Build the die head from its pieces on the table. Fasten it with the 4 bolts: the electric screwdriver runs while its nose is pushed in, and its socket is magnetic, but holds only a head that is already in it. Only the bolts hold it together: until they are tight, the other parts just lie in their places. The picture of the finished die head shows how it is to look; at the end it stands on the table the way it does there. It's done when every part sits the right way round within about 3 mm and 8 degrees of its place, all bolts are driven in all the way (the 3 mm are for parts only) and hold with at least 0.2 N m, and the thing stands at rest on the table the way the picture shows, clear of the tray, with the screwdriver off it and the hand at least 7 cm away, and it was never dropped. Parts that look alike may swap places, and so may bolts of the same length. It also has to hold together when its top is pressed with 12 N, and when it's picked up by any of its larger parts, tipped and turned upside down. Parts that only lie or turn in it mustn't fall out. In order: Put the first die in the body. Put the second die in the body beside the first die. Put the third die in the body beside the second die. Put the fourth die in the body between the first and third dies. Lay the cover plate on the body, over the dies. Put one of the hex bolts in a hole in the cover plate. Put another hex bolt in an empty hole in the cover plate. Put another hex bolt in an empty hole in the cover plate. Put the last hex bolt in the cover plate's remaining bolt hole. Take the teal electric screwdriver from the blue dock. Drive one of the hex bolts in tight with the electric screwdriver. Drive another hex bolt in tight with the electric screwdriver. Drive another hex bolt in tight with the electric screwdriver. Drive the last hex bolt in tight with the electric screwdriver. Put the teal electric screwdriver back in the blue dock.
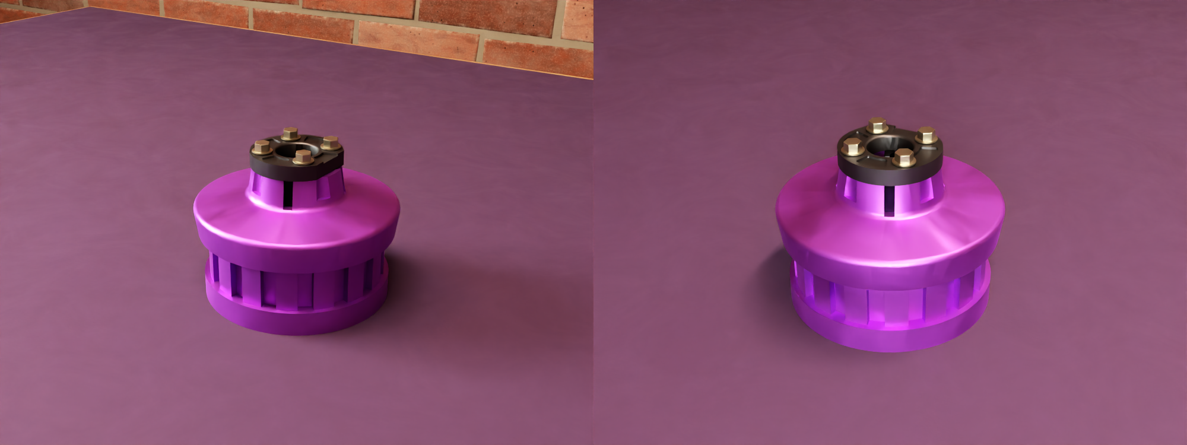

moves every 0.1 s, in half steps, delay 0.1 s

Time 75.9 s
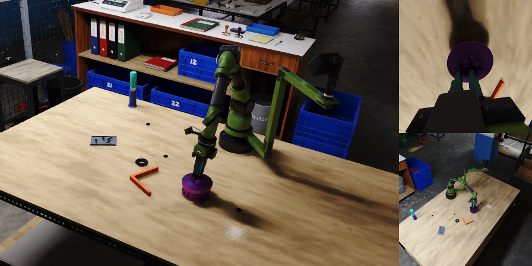C528 R515715574488599497452492412018e538615638

R500498504474500516500
R500502504479500512500
R499506503
R499508503
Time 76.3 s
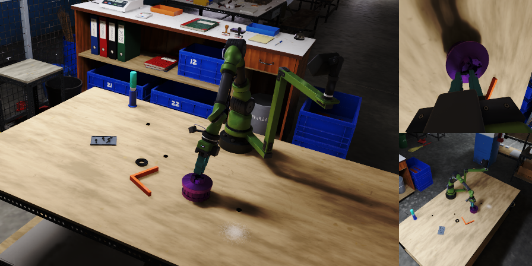C528 R515715574478595478454470416018e543610645

R498506501
hold
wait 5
R498504501500500500515
R498504501500500500504
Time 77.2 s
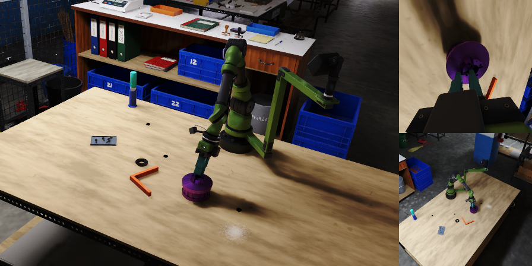C528 R515716574478595478454470416018e543611644

hold
R498500501
R498494501
R499490498507504508500
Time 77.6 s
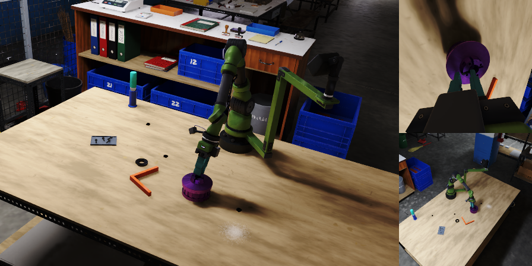C528 R515716575478595478454470416022e543611644

R498488497515508517500
R495490496521510523500
R493492497524512528500
R495494496524512528500
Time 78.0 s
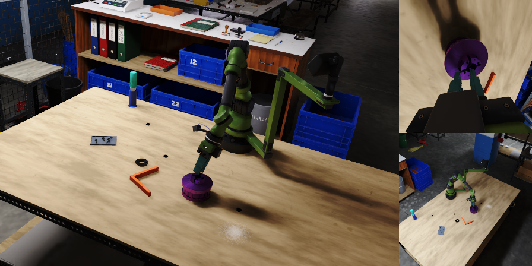C528 R514714574465593491453474416022e547612638

R495496496522510524500
R496498498514506515500
R500498500504502507500
hold
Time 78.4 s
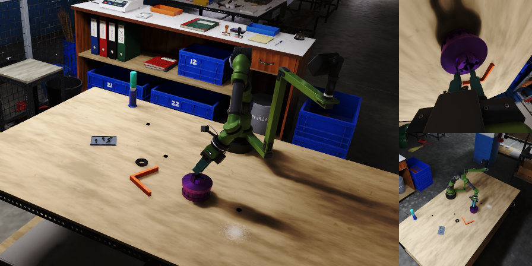C528 R514713573451587505451478415022e549615632

R500500500
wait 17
R503502501
R504504502
R503508501
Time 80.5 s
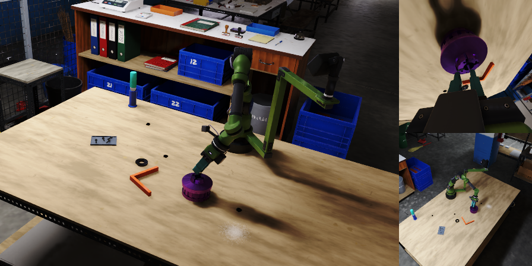C528 R514713574451587505451478415022e549615632

hold
R500504500
R500504500502500499494
hold
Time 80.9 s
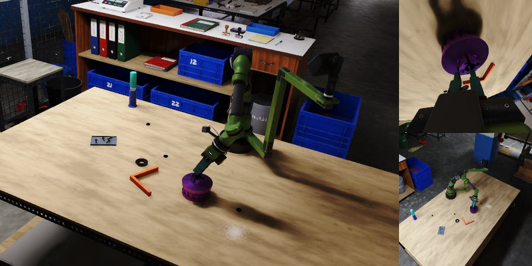C528 R514713574451587505452478415022e549615632

hold
R500504500500500500504
hold
hold
